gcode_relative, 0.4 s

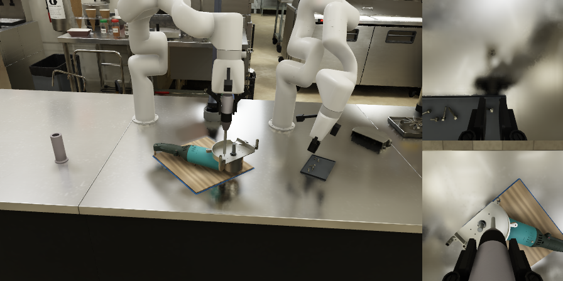R 505 59 272, 18 1 -98, 0 -100 -1, 38. L 348 411 59, -10 -18 -98, -86 50 0, 15. Camera 1468 48 674, -88 -3 -48, -5 100 3

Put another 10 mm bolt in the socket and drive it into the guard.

T1 G91 G1 X0.2 Y0.1 Z-4.4 A0.0 B0.0 C0.0 S0.0
